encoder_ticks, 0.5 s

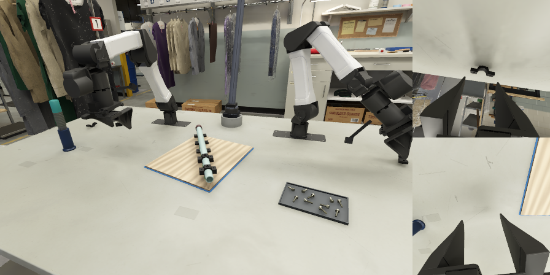R joints 1 29 70 85 90 0, 399 -296 114, -7 0 -100, -1 100 0, 75. L joints -61 -15 148 -1 102 11, 192 594 40, 17 73 -66, -97 23 0, 64. Camera 971 268 381, -84 -35 -41, -37 93 -4
2055,2377,2849,3010,3071,2046,75,1354,1876,3738,2034,3208,2169,64

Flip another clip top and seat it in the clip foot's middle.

2055,2377,2849,3010,3071,2046,75,1358,1893,3751,2007,3215,2177,64
